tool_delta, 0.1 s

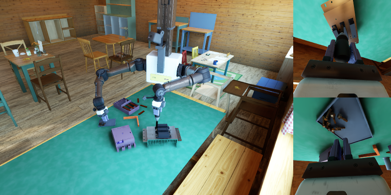R -355 967 1198, 26 94 -20, 37 9 92, 10. L 81 733 996, -1 100 0, 47 0 88, 37. Base. Camera 1024, 0 53 85, 100 0 0

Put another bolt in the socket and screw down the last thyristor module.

R501507502491510468500 L500500499500500500464 B500500500
